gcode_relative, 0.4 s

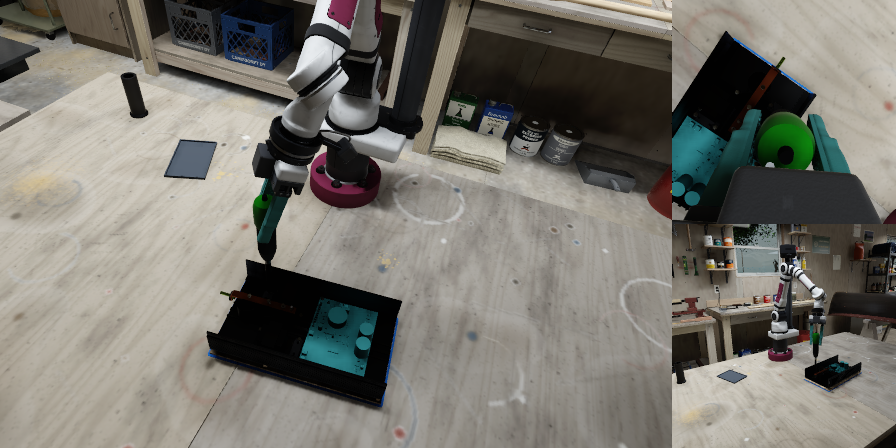R 372 -16 963, 18 -25 -95, -81 -59 0, 37. Camera 760 214 1432, -67 -20 -72, -36 93 8

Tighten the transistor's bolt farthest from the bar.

G91 G1 X-0.9 Y0.2 Z-3.3 A0.0 B0.0 C0.0 S20.3
